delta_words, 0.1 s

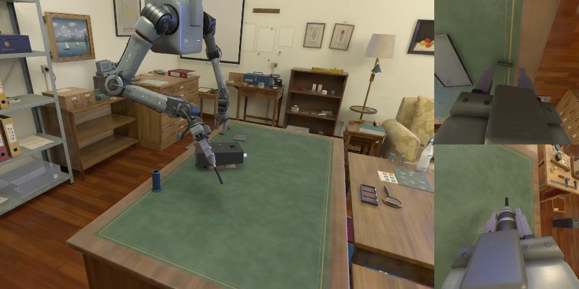R -7 473 993, 47 71 -53, -20 -49 -85, 37. L 65 699 1941, 0 100 0, -85 0 52, 52. Base. Camera 750, 2 40 92, 100 -5 0

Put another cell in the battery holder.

R up 1 tipaway 0 close 10 L down 7 tipaway 0 B500500500
